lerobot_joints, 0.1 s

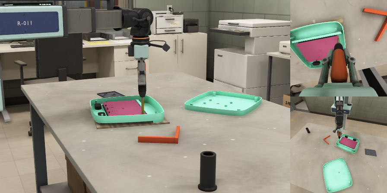R joints -15 89 91 91 0 -88 -144, 670 170 168, 2 2 -100, -36 -93 -2, 30. Torso joints 675. Base. Camera 56 -1239 473, 40 89 -23, 91 -41 -1
{"j1.pos": -15.4, "j2.pos": 89.1, "j3.pos": 91.1, "j4.pos": 91.1, "j5.pos": 0.1, "j6.pos": -87.9, "j7.pos": -143.7, "grip.pos": 31, "t1.pos": 675.0, "forward.pos": 0.0, "left.pos": 0.0, "turn_left.pos": 0.0}

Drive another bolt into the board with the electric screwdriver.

{"j1.pos": -15.1, "j2.pos": 89.0, "j3.pos": 93.3, "j4.pos": 93.3, "j5.pos": 0.8, "j6.pos": -88.7, "j7.pos": -144.0, "grip.pos": 20, "t1.pos": 674.8, "forward.pos": 0.0, "left.pos": 0.1, "turn_left.pos": 0.0}
